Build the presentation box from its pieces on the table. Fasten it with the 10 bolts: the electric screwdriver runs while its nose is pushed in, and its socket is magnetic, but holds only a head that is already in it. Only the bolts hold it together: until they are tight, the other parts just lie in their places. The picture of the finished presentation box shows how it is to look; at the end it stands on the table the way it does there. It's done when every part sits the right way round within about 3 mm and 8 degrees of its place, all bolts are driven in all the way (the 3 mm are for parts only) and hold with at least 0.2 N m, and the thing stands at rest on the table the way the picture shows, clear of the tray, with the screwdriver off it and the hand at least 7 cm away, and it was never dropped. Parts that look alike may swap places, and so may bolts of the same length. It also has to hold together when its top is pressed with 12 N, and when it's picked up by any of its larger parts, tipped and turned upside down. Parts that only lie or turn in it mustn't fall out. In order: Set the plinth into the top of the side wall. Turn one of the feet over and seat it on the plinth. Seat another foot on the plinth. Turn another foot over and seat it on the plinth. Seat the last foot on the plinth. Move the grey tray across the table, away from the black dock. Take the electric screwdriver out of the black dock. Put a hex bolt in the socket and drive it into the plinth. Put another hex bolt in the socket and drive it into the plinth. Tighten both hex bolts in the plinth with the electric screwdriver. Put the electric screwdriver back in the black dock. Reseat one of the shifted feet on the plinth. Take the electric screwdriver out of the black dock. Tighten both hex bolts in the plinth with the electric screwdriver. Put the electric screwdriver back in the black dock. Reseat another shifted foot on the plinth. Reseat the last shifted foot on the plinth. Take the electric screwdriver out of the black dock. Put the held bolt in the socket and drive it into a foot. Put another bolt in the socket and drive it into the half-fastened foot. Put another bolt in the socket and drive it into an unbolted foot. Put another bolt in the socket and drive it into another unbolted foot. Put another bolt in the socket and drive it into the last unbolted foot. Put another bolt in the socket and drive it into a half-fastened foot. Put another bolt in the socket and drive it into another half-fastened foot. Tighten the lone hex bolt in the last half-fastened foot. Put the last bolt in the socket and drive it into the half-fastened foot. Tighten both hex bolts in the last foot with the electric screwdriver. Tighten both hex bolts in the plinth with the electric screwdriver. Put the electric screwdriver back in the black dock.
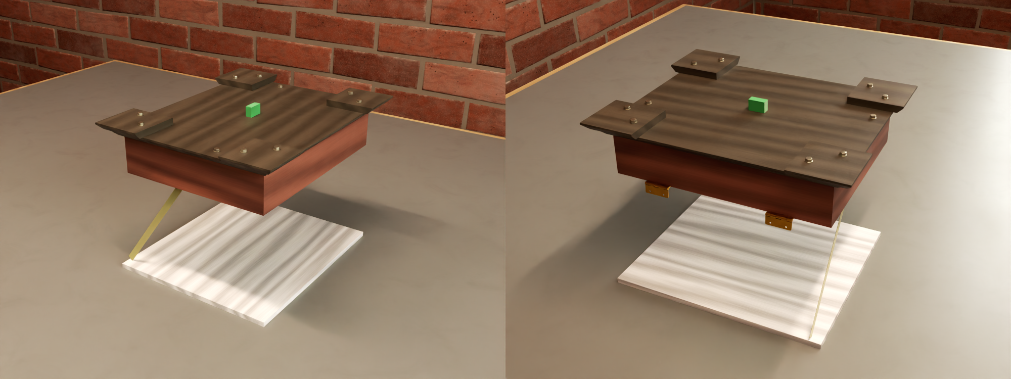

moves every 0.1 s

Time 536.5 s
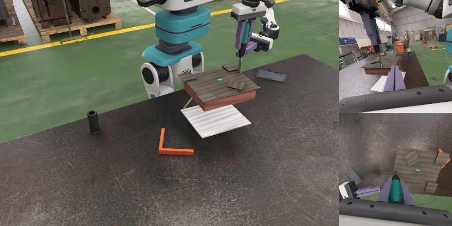C537 R572628530497600507410500455027e501555518 L578650559427514433433500574002e630627678

hold
hold
R501501501
R500500501
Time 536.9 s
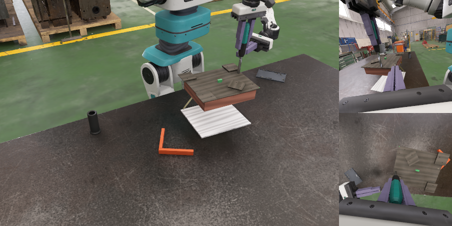C537 R573628530497600506410499456027e501555518 L578650559427514433433500574002e630627678

hold
hold
hold
hold
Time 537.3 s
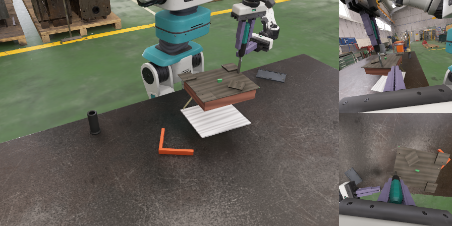C537 R573628530497600507410500456027e501555518 L578650559427514433433500574002e630627678

hold
hold
hold
R501500500
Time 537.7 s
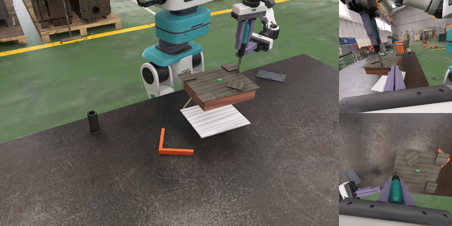C537 R572628530496600506411499455027e501555518 L578650559427514433433500574002e630627678

R501500500
hold
hold
hold
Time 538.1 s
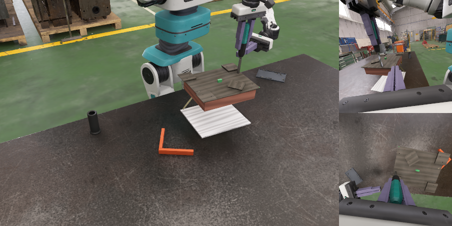C537 R572628530497600507410500456027e500555518 L578650559427514433433500574002e630627678

hold
hold
hold
hold
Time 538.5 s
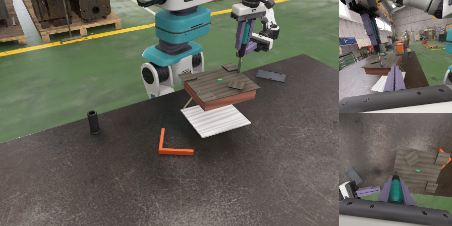C537 R572628530496600508410500456027e500555518 L578650559427514433433500574002e630627678

hold
hold
hold
hold
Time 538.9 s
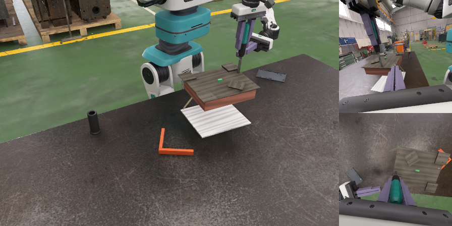C537 R572628530497600507410501456027e500555518 L578650559427514433433500574002e630627678

hold
hold
hold
hold
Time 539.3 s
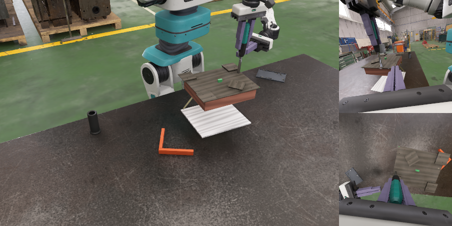C537 R573628530497600507410500456027e501555518 L578650559427514433433500574002e630627678

hold
hold
hold
hold
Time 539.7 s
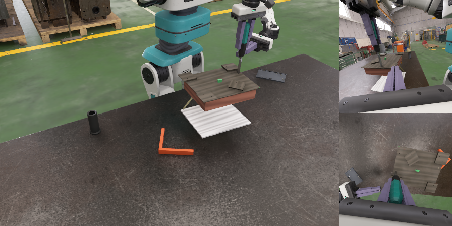C537 R573628530497600507410500455027e501555518 L578650559427514433433500574002e630627678

hold
hold
hold
hold
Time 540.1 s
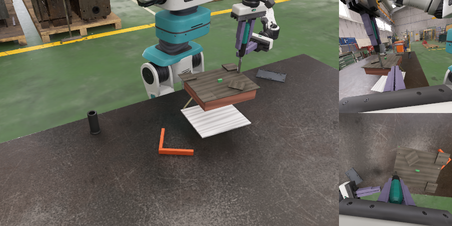C537 R573628530497600507410500456027e500555518 L578650559427514433433500574002e630627678

hold
hold
R500501500
R501500499
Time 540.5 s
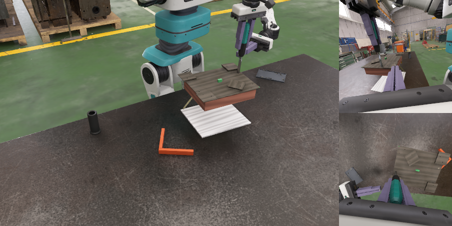C537 R572628530496600508410500455026e501555518 L578650559427514433433500574002e630627678

hold
R500501499
R500500500
hold
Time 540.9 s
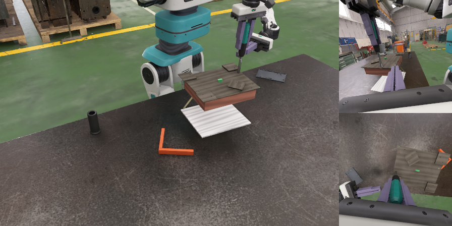C537 R573628530497600507410500456027e501555518 L578650559427514433433500574002e630627678

hold
hold
hold
R500501500
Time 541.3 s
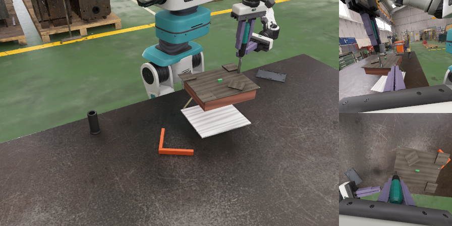C537 R573628530497600507410500455027e501555518 L578650559427514433433500574002e630627678

R500500500
hold
hold
hold
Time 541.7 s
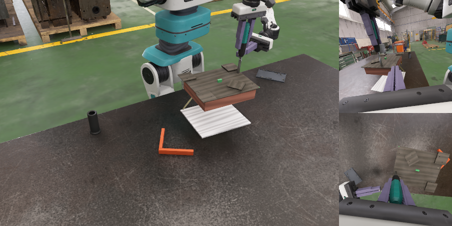C537 R572628530495600507411499455027e501555518 L578650559427514433433500574002e630627678

hold
hold
hold
hold
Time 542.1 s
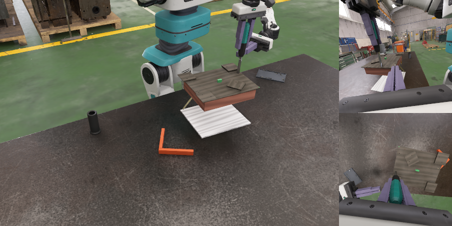C537 R572628530496600506411499455026e501554519 L578650559427514433433500574002e630627678

hold
hold
hold
hold
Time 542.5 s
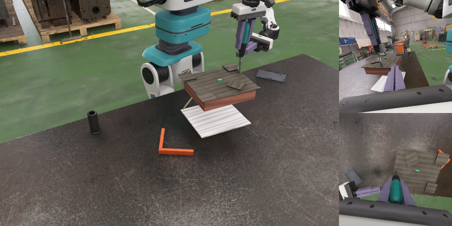C537 R573628530497600506410500456027e501555518 L578650559427514433433500574002e630627678

hold
hold
hold
hold
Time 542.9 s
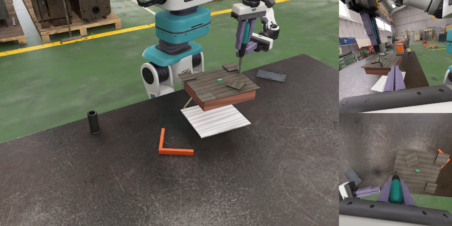C537 R573628530496600506410499455027e501555518 L578650559427514433433500574002e630627678

hold
hold
hold
R500501500
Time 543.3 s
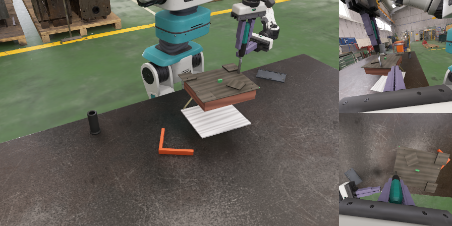C537 R573628530497600506410500455027e501555518 L578650559427514433433500574002e630627678

R500500500
hold
hold
hold
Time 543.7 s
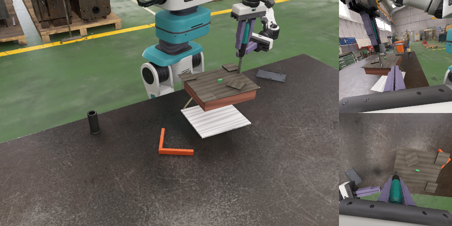C537 R572628530497600507410500456027e501555518 L578650559427514433433500574002e630627678

R500501500
R501500500
hold
hold
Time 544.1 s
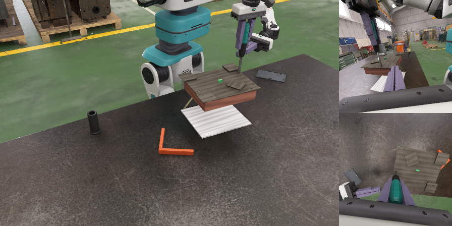C537 R573628530497600506411500455027e501554518 L578650559427514433433500574002e630627678

hold
hold
hold
hold
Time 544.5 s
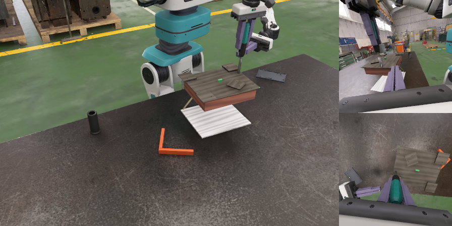C537 R573628530497600507411500455027e501555518 L578650559427514433433500574002e630627678

hold
hold
R500500501
hold
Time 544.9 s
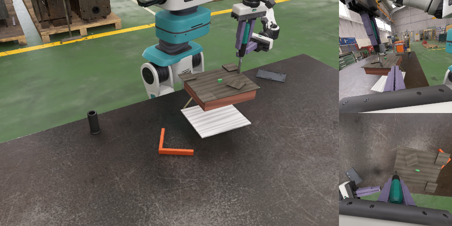C537 R572628530497600508410500456027e501555518 L578650559427514433433500574002e630627678

hold
hold
hold
hold
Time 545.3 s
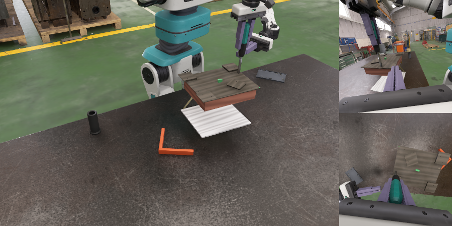C537 R573628530497600508410501455027e500555518 L578650559427514433433500574002e630627678

R500501500
R500500500
hold
hold
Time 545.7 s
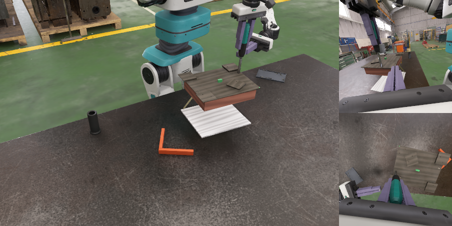C537 R573628530496600509410501455027e501555518 L578650559427514433433500574002e630627678

hold
hold
hold
hold
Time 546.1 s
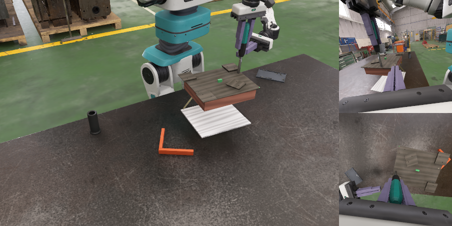C537 R572628530497600507410500455027e501555518 L578650559427514433433500574002e630627678

hold
hold
hold
hold
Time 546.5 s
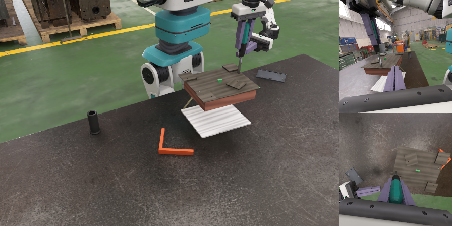C537 R572628530497600507410500456027e500555518 L578650559427514433433500574002e630627678

hold
hold
hold
hold
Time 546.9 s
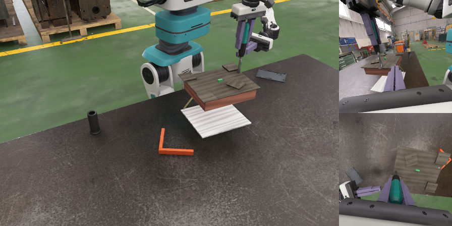C537 R572628530497600508410501456027e500555518 L578650559427514433433500574002e630627678

R500501500
R500501501
R500502501
R500502501499492500500
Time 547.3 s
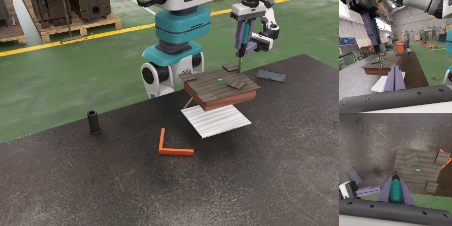C537 R572628530497600508411501454027e500555518 L578650559427514433433500574002e630627678

R499503500499472500500
R499503500499456500500e505505499
R499502498500450500500
R499502497501449500500
